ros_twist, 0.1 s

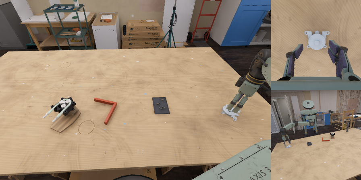R 651 -512 59, 0 0 -100, -71 71 0, 78. Base. Camera 239 -3 555, 73 -3 -68, -4 -100 0

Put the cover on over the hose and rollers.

twist: {linear: {x: 0.001, y: 0.001, z: -0.047}, angular: {x: 0.00, y: 0.00, z: 0.04}}
gripper: {position: 0.078}
cmd_vel: {linear: {x: 0.000, y: 0.000}, angular: {z: 0.00}}
